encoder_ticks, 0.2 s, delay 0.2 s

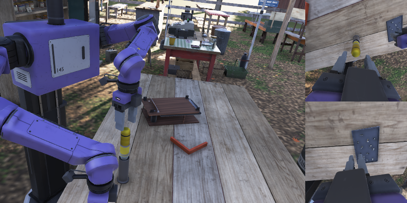R joints 90 45 65 80 -65 -78 22, 565 -296 75, 0 -3 -100, 56 -83 3, 15. L joints 111 0 71 75 -36 -94 98, 485 -84 263, 0 0 -100, 0 -100 0, 56. Torso joints 777. Base. Camera 882 -625 685, -44 78 -45, 84 53 10
3069,2563,2792,2954,1309,1155,2300,15,3308,2043,2859,2903,1634,982,3158,56,777,0,0,2048

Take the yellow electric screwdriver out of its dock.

3032,2554,2806,2923,1309,1184,2292,10,3306,2042,2858,2904,1631,985,3158,56,778,0,0,2048
